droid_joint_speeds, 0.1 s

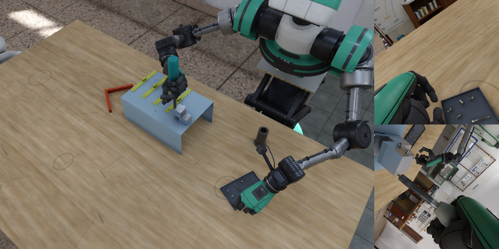R joints 57 53 -21 106 92 -45 -113, 655 -200 299, 98 16 -11, -17 97 -15, 0, tips 16 49 121, 24 46 124, 5 37 119, -10 39 74, -22 37 71. L joints 66 28 -37 74 54 -68 10, 688 145 45, -7 -21 -97, -95 30 0, 3, tips 18 -34 106, 18 -60 108, 6 -44 74, -10 -40 66, -22 -39 59. Torso joints 155. Base. Camera 1146 260 1013, -50 -38 -78, -60 80 -1

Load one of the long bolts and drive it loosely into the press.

[0.01, -0.01, -0.01, -0.01, -0.01, 0.00, 0.00, 1.00, 0.000, 0.000, 0.000, 0.000, 0.000, 0.000, 0.000, 0.000, 0.000, 0.000, 0.000, 0.000, 0.000, 0.000, 0.000, 0.00, 0.00, 0.00, -0.01, 0.00, 0.00, -0.01, 0.98, 0.000, 0.000, 0.000, 0.000, 0.000, 0.000, 0.000, 0.000, 0.000, 0.000, 0.000, 0.000, 0.000, 0.000, 0.000, 0.000, 0.000, 0.000, 0.00]
